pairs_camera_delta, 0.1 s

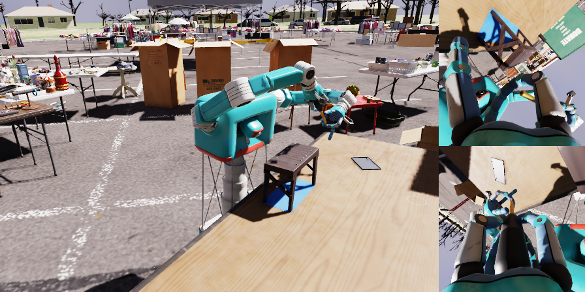R 439 -184 1352, 49 52 70, -78 -11 62, 28, tips 0 -20 122, 21 0 123, 0 21 122, -20 0 122. L 519 -92 1464, -62 68 -39, 70 26 -66, 0, tips 0 4 111, 84 0 117, 0 -5 111, -84 0 117. Base. Camera 722, -2 -93 -38

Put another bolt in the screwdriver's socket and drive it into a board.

R: position x=+3 y=+4 z=+3 rotation rx=-4.4 ry=-4.8 rz=-6.6 grip=-15 thumb thumb_x=+1 thumb_y=+24 thumb_z=-14 index index_x=-33 index_y=-2 index_z=-21 middle middle_x=+4 middle_y=-31 middle_z=-20 ring ring_x=+31 ring_y=-2 ring_z=-20 | L: position x=+0 y=+0 z=+0 thumb thumb_x=+0 thumb_y=-2 thumb_z=-1 index index_x=+0 index_y=+0 index_z=+0 middle middle_x=+0 middle_y=+3 middle_z=-2 ring ring_x=+1 ring_y=+0 ring_z=+1
